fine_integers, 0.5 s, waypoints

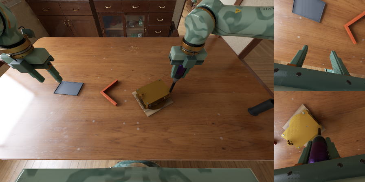R 484 -177 200, 0 0 -100, 0 -100 0, 34. L 441 337 222, 0 0 -100, 0 -100 0, 60. Base. Head 0 55. Camera 167 0 532, 57 0 -82, 0 -100 0
48428,-17671,20006,-31382,58,2,3402,44124,33676,22233,-31391,57,-63,5960,0,0,0,-10,9605

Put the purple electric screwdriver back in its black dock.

48387,-17747,22214,-31361,45,60,0,44161,33684,22212,-31392,58,-57,5960,2,-4,-1,-8,9605
